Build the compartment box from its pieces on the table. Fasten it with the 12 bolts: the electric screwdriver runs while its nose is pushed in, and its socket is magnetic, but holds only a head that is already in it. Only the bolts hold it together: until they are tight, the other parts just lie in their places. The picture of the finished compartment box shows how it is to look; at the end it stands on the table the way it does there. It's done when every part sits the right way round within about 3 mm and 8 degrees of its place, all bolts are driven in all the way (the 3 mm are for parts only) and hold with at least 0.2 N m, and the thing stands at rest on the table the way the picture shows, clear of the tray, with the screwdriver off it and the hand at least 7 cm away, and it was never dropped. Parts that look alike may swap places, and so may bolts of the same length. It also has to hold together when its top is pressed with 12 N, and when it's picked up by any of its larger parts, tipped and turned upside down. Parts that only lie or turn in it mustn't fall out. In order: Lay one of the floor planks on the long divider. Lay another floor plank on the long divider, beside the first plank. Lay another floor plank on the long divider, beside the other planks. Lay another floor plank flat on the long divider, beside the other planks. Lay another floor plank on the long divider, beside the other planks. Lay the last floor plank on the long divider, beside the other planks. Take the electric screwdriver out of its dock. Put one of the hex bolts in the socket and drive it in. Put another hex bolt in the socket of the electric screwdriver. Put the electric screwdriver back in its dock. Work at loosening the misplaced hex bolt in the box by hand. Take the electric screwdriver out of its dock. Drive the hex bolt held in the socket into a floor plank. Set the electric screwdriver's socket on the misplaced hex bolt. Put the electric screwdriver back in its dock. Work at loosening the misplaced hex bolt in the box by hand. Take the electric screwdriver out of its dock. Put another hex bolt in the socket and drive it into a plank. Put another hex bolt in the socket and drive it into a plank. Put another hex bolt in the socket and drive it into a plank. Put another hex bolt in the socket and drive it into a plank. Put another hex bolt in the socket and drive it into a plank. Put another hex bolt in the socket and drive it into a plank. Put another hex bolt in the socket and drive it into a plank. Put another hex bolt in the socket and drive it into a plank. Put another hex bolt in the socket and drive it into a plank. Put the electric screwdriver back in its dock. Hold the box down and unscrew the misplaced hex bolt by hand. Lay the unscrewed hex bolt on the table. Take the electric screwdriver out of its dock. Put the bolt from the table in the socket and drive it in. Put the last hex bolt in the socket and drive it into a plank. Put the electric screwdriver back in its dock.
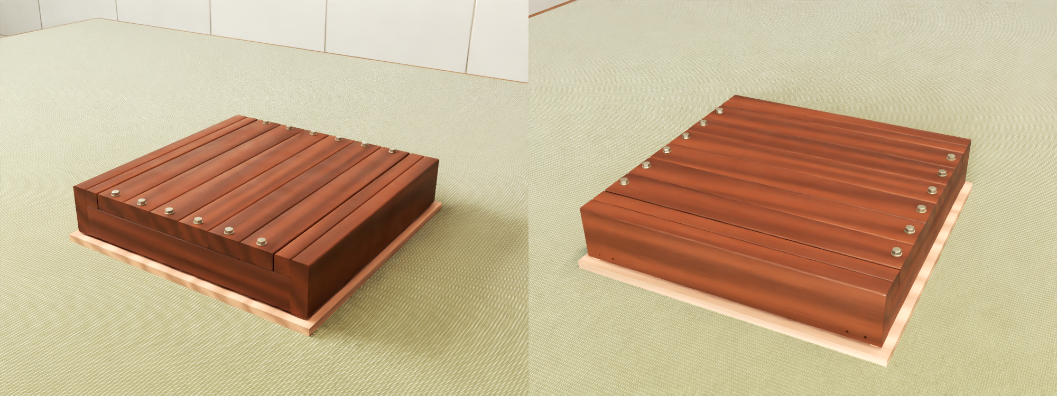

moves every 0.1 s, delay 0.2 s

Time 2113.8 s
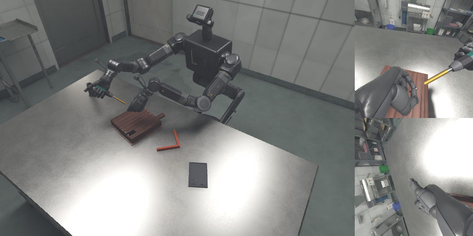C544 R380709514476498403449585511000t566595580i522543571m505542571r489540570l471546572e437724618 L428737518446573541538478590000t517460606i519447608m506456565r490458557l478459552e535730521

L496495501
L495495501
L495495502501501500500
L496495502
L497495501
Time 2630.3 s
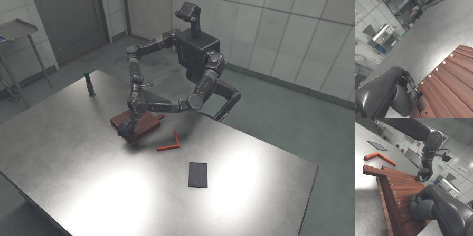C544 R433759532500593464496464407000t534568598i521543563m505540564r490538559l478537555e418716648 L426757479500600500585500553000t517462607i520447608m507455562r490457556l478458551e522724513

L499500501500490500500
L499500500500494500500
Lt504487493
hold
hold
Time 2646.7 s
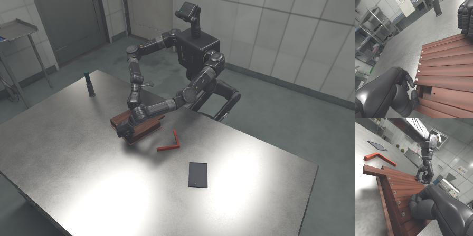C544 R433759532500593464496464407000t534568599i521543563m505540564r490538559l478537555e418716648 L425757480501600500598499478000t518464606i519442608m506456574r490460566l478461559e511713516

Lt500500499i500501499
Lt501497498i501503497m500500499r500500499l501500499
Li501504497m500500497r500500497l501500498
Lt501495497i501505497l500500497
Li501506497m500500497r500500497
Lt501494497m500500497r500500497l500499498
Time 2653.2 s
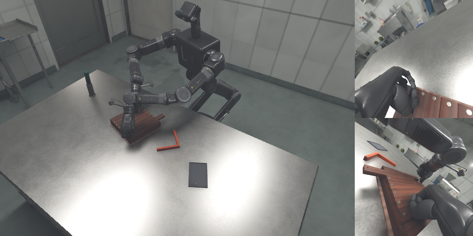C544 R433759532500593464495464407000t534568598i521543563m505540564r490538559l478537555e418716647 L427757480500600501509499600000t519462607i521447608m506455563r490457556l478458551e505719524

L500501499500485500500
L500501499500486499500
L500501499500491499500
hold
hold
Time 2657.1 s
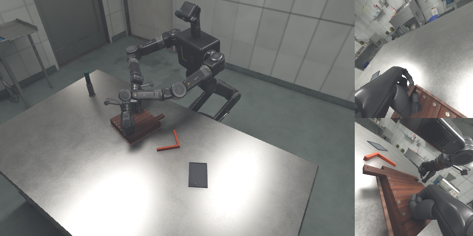C544 R433759532500593464495464407000t534568598i521543563m505540564r490538559l478537555e418716648 L427753480500600500488500599012t518472607i519434608m506457570r490459560l478461555e500714528

L501496502500519501500l500500502
L501497502500519500500r500500502
L500496502501518500500
L500496502501518500500
L500496502500518500500
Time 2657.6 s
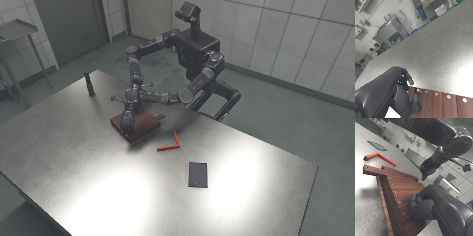C544 R433759532500593464495464407000t534568598i521543563m505540564r490538559l478537555e418716648 L427751481500600500524500597014t518473607i518433608m506456574r490460565l478461559e509719520

L500496502500519500500
L501496502500519501500
L501496502500519501500
Rt498489510 L501496502501518500500
L501496502501517500500
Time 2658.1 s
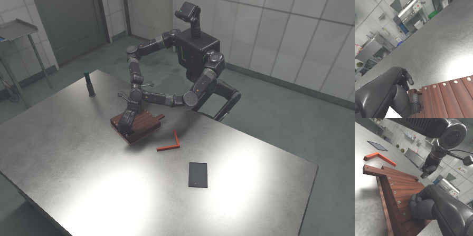C544 R433759532500593464495464407000t534568598i521543563m505540564r490538559l478537555e418716648 L427749482500600500551500586014t518473607i518433608m506456574r490460566l478461559e516721515

L501497501500514500500
L501498500500511500500
L500498500500506500500
hold
hold
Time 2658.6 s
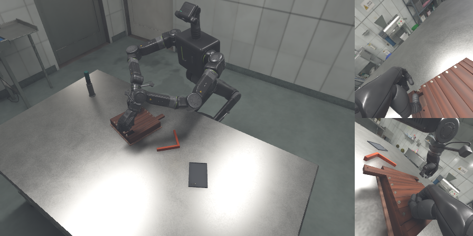C544 R433759532500593464496464407000t534568598i521543563m505540564r490538559l478537555e418716648 L427748483500600500575500566014t518473607i518433608m506456574r490460566l478461559e520721513

hold
hold
hold
hold
hold
hold
Rt498488509
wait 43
Rt499488510
hold
hold
hold
hold
hold
hold
Rt498488509
hold
hold
hold
hold
hold
hold
hold
hold
hold
hold
hold
hold
hold
Rt498488510
hold
Li499499501
Lt500505507i498493509
Lt501519516i497478516
Lt500528516i498471514
Lt500531508i500472505
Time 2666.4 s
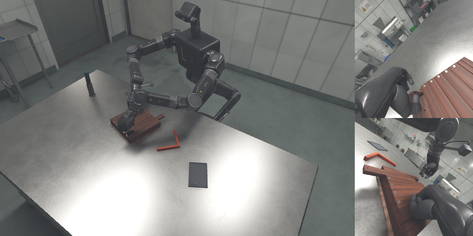C544 R433759532500593464495464407000t534568598i521543563m505540564r490538559l478537555e418716648 L427748483500600500576500565020t518476612i516428615m506456574r490460566l478461559e520721513

Lt498520501
Lt498509499
Lt498503499
Li500499500
Lt499496501i500508502
L500500500500501500500t499490501i500511502
Lt500489501i500512501
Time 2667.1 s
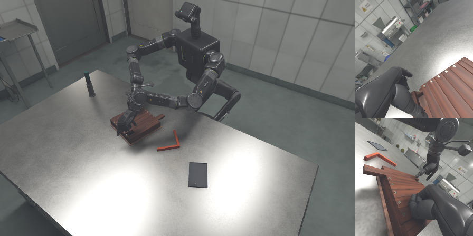C544 R433759532500593464495464407000t534568598i521543563m505540564r490538559l478537555e418716648 L427748483500600500576500565071t516511623i515394624m506456574r490460566l478461559e520721513

Lt500488500
Lt500490500i500503498
Lt500489500i500506499
Lt500489500i500510500
Lt500490500i500511500
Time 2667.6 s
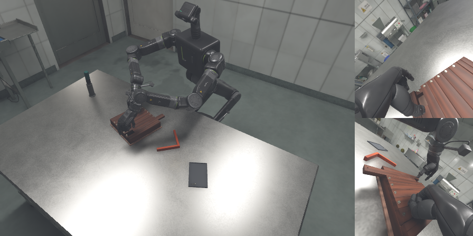C544 R433759532500593464495464407000t534568598i521543563m505540564r490538559l478537555e418716648 L427748483500600500577500564047t515495625i515410626m506456574r490460566l478461559e520721513

Lt500491500i500511500
Lt500492500i500512500
Lt500491500i500508500
Lt500496500i500506500
Lt500496500i500504500
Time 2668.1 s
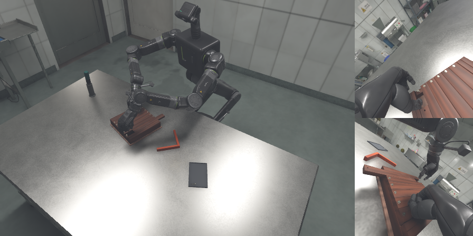C544 R433759532500593464495464407000t534568598i521543563m505540564r490538559l478537555e418716648 L427748483500600500577500564024t515480625i515427626m506456574r490460566l478461559e520721513

Lt500497499i500505499r500500499
Lt501492498i501509498m500500498r500500498l500500499
Lt500499500i499500500m500501500r499500500l501500500
Lm500500501r500500501
Lt499502501i499496501l500500501
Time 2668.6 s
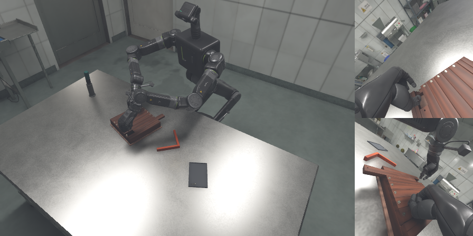C544 R433759532500593464495464407000t534568598i521543563m505540564r490538559l478537555e418716648 L427748483500600500577500564011t516472624i516437625m506456574r490460565l478461559e520721513

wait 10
Lt500498500i500502500
L499502497t500497499
L498507493t501493498i501507498m500500499r500500499l500500499
L497510492t501489497i502511497m500500497r500500497l500500497
L498511493t501487497i502513496l501500497
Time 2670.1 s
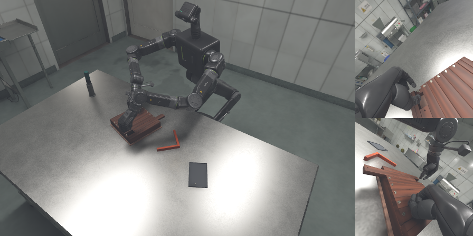C544 R433759532500593464495464407000t534568598i521543563m505540564r490538559l478537555e418716648 L427748483500600500577500564010t515471624i515435626m506456575r490460566l479461560e520721513

L499509495m500500497r500500497l501499497
L500507497t500494498m500500497r500500497l501499498
L499504500t500495499i500504499m500500497l500500498
Lt500497499i500503499m500500497r500500497l500500498
Lt499508503i498492503m500501504r500500502l500500502
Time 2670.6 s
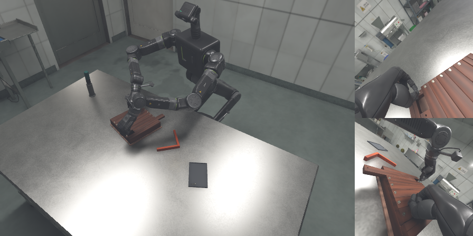C544 R433759532500593464495464407000t534568598i521543563m505540564r490538559l478537555e418716648 L426753480500600500577500564000t516459622i517447622m507456570r490459562l479460556e519722514

Li499492503m500502504l500501503
Lt500508502m500501504
Lt500504501m500499502r500500502l500500502
Lr500500502l500500502
hold
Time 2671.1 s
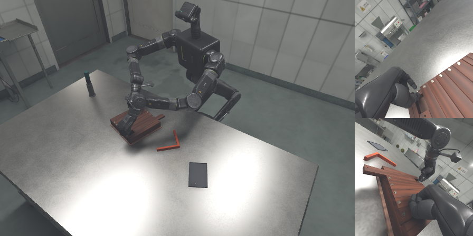C544 R433759532500593464495464407000t534568598i521543563m505540564r490538559l478537555e418716648 L426754480500600500577500564002t515466624i516440626m507458573r491460563l479461557e519722514

Lt500499500r499500502
hold
hold
hold
hold
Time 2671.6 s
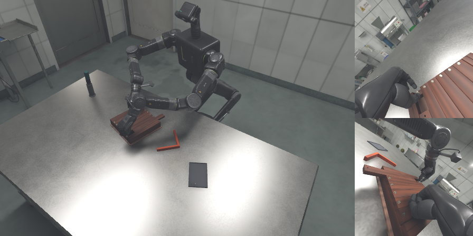C544 R433759532500593464496464407000t534568598i521543563m505540564r490538559l478537555e418716648 L426753480500600500577500564005t515467625i516439626m507456574r490460566l479461559e519722514

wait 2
L501500499
L501502499
L500503500
L500504501
Rt498487510 L500503501
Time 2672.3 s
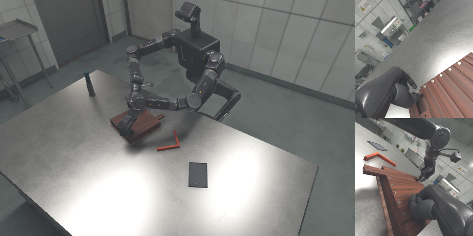C544 R433759532500593464496464407000t534568598i521543563m505540564r490538559l478537555e418716648 L426754479500600500577500564004t515467625i516439626m507456574r490460566l479461559e519723514

L501502500
hold
hold
L500500500
hold
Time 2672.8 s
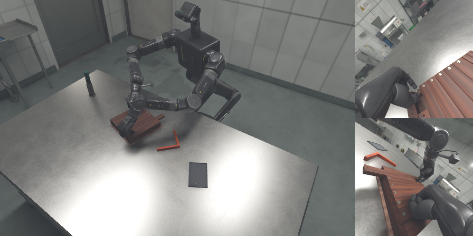C544 R433759532500593464495464407000t534568598i521543563m505540564r490538559l478537555e418716648 L426755480500600500577500564004t515467625i516439626m507456574r490460566l479461559e520723514

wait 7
L500499500
hold
hold
L500499500
hold
hold
hold
hold
hold
Rt498488509
hold
hold
Rt498488510
hold
hold
hold
Lt500494500i500506500
hold
Lt500494500i501507500
Lt500497499i501504499
Lt501493497i501506497m500500499r500500499l500500499
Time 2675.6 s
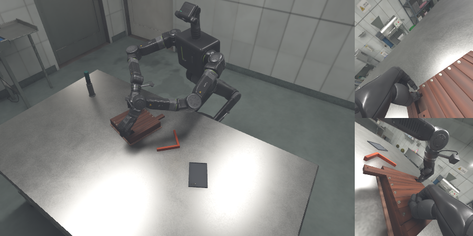C544 R433759532500593464496464407000t534568598i521543563m505540564r490538559l478537555e418716648 L426755480500600500577500564000t515464625i516443626m507456574r490460566l479461559e520723514

Lt501490496i501508496m500500497r500500497l501500497
hold
Lm500500497r500500497l501499497
Lm500500497r500500497
Lm500500497l500500498
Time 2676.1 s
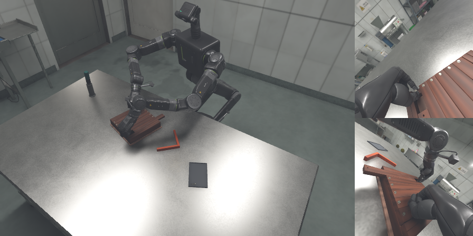C544 R433759532500593464496464407000t534568598i521543563m505540564r490538559l478537555e418716648 L426756480501600500577499564000t515462624i516447625m507456571r490460563l479461557e520723514

Lm500500497r500500497l500500498
Lm500500497l500500498
Lm500500497r500499497l500499498
Lm500500497l500499498
Lm500500497r500499498
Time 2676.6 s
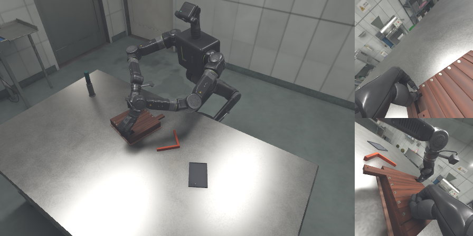C544 R433759532500593464496464407000t534568598i521543563m505540564r490538559l478537555e418716648 L426756480500600500577500564000t515463624i516447625m507456567r490460559l479460553e520723514

Lm500499498r500499498l500499499
Ll500499499
Lm500499499r500499499
Lr500498499
hold
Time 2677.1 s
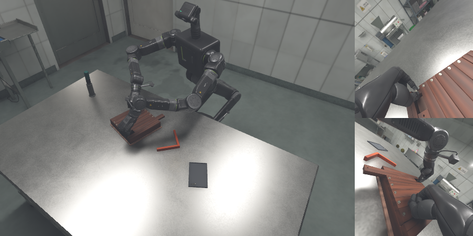C544 R433759532500593464496464407000t534568598i521543563m505540564r490538559l478537555e418716648 L426755480500600500577500564000t515463624i516446625m507455563r490458556l478458551e520723514

hold
hold
Lt502490497
Lt501493498i501506498m500500501r500500501l500500501
Lt500502500i501497500m500500502r500501502
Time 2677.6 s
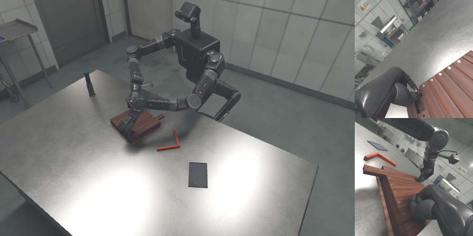C544 R433759532500593464496464407000t534568598i521543563m505540564r490538559l478537555e418716648 L426755480500600500577500564000t515463624i516446625m507455563r490457556l478458551e520723514

Lt499505500i501495500m500500503l500501502
Lt496503500i503497500r500501502
Lt493500500i505500500m500500502r500500502l501501502
Lt492496500i507503500
Lt493495500i506504500m500500502r500500501
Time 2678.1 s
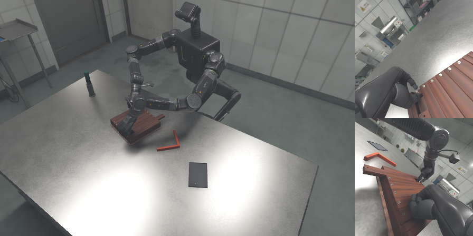C544 R433759532500593464495464407000t534568598i521543563m505540564r490538559l478537555e418716648 L426755479500600500577500564004t512467624i519443625m507455566r490458558l478459553e520723514

L500500500500499500500t499494499i502505499r500500501l500500501
Lt503492499i497508498r500500501
Lt506490498i495511497r500500501l500500501
Lt508494499i496507498m500500501
Lt508494499
